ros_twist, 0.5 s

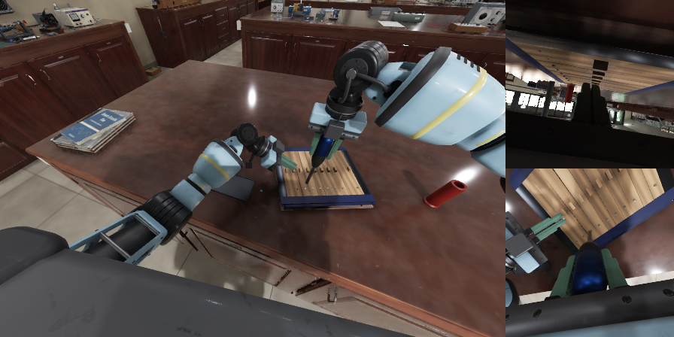R 561 -100 203, 0 2 -100, -17 -99 -2, 35. L 618 -43 68, 8 -82 -57, 100 9 0, 2. Base. Head 12 50. Camera 199 16 522, 63 13 -76, 20 -98 0

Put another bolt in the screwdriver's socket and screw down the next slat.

right_twist: {linear: {x: 0.122, y: -0.054, z: 0.051}, angular: {x: 0.69, y: 0.06, z: 0.00}}
right_gripper: {position: 0.025}
left_twist: {linear: {x: 0.000, y: 0.000, z: 0.000}, angular: {x: 0.00, y: 0.00, z: 0.00}}
left_gripper: {position: 0.003}
cmd_vel: {linear: {x: 0.000, y: 0.000}, angular: {z: 0.000}}
head: {pan: 0.00, tilt: 0.00}
